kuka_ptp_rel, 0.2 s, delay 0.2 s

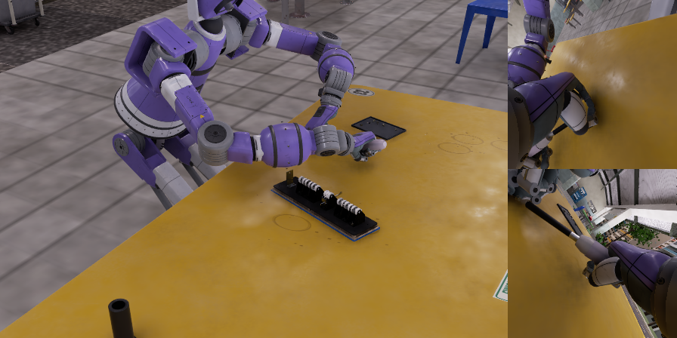R joints 92 26 -64 74 -76 37 106, 640 38 17, 41 37 -83, 1 91 41, 0, tips 35 65 102, 20 40 65, 6 40 65, -10 38 58. L joints 96 49 -75 112 92 -55 -62, 463 59 -2, 28 -11 -95, 33 94 -1, 0, tips 18 -40 106, 19 -53 107, 7 -45 63, -11 -43 56. Torso joints 293. Base. Camera 1275 -1522 905, -49 73 -48, 84 54 -3

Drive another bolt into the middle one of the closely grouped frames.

R: PTP_REL {A1 -0.47, A2 0.59, A3 -0.66, A4 1.68, A5 -0.97, A6 -1.06, A7 1.30}
